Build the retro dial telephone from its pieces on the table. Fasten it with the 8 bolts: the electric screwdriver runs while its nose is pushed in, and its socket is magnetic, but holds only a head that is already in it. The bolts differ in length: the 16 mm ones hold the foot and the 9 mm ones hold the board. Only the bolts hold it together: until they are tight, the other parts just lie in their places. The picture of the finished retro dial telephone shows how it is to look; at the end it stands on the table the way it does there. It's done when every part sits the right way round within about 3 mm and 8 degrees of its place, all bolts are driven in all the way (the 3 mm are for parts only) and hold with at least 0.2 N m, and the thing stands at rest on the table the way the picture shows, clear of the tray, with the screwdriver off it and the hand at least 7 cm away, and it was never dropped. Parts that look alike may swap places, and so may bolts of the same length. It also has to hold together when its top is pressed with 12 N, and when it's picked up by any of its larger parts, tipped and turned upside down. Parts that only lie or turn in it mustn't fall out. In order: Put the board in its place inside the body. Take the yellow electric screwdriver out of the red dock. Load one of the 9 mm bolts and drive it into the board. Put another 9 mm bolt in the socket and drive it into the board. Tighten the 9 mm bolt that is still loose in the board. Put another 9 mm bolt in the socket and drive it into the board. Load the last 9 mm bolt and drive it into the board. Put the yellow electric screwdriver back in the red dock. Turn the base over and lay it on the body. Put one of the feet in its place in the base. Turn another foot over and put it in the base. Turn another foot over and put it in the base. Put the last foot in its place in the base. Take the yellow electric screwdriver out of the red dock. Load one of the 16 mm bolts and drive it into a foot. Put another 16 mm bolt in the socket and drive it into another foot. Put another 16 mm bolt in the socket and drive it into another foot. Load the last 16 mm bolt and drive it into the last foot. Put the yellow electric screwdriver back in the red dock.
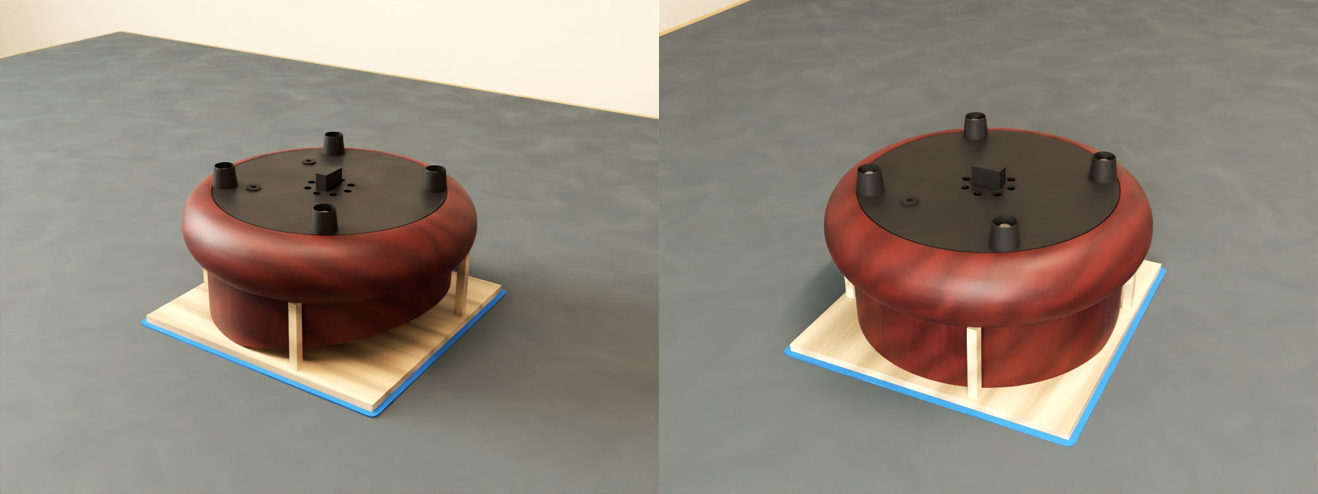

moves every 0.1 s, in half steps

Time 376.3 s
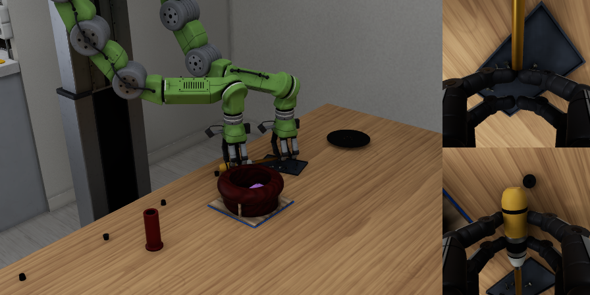C525 R504703660500600500472500596022t518480645i518518645m482519645r482481645e427628658 L545706671500600500473500596002t518509630i518491630m482492630r482508630e481632713

R480498496 Lm500499500r500501500
R482498496 Lm500499500r500501500
R485496495
R486498496 Lt500501501r500501501
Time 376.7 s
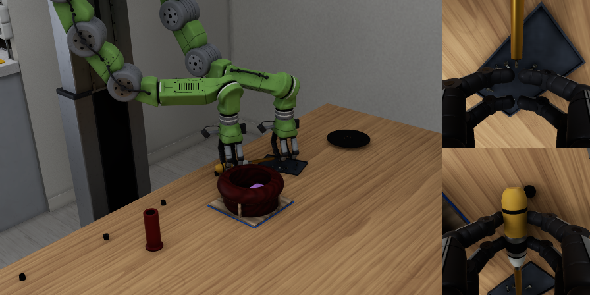C525 R501703658501600500472500596022t518480645i518518645m482519645r482481645e424630658 L545706671500600500473500596003t518509630i518490630m482491630r482509630e481632713

R488498497 Lm500499501
hold
R496498500
hold
hold
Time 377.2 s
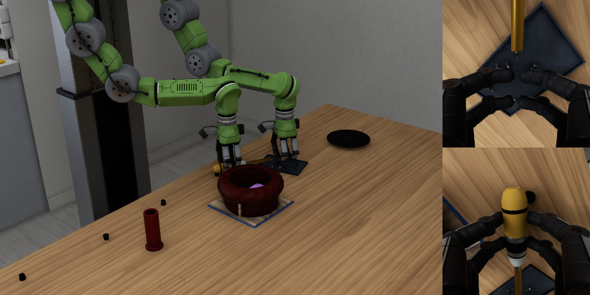C525 R500703658500600500472500596022t518480645i518518645m482519645r482481645e423630658 L545706671500600500473500596004t518510631i518490630m482490631r482510631e481632713

hold
hold
hold
hold
hold
hold
Ri500461476
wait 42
Rr499541475
Rr499541475
Rt501527487r499541475
Rr499541475
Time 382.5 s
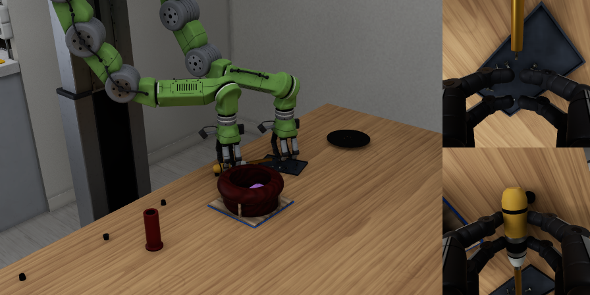C525 R500703658500600500472500596022t519480645i518518645m482519645r482481645e423630658 L545706671500600500473500596004t518510631i518490630m482490631r482510631e481632713

Rm499460475r499541475
Rt500527487i499461476m499460475r499541475
Ri499461476m499460475r499541475
Ri499461476m499460475r499541475
Ri499461476m499460475r499541475
Ri499461476
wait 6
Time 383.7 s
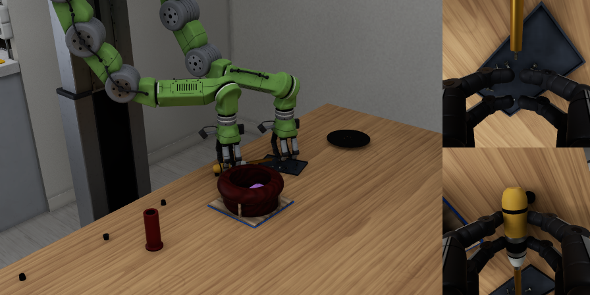C525 R500703658500600500472500596022t519480645i518518645m482519645r482481645e423630658 L545706671500600500473500596004t518510631i518490630m482490631r482510631e481632713

hold
hold
hold
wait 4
R491492496499500497500
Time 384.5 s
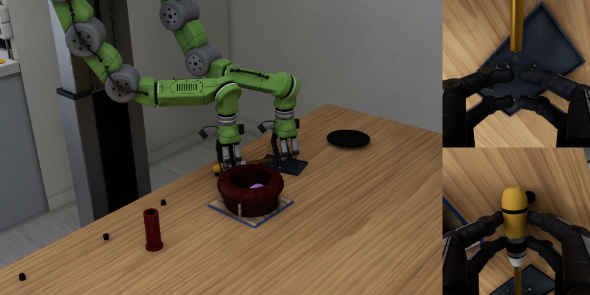C525 R500703658501600500472501596022t519480645i518518645m482519645r482481645e423630658 L545706671500600500473500596004t518510631i518490630m482490631r482510631e481632713

R484486493499498497500 Lt500502500i500498500m500498500r500502500
R480478491495494498500
R481472489491490496500 L498496499t500497500i500502500m500503500r500497500
R488464488485484493500 L502492496500506500500t500494500i500505500m500505500r500495500
